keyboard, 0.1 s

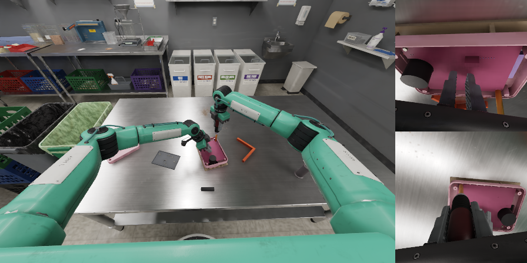R 117 542 569, 0 100 0, 53 0 -85, 30. L 70 651 488, 50 87 2, -3 0 100, 14. Base. Camera 707, 0 72 70, 100 0 0

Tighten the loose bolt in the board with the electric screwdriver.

R> x20
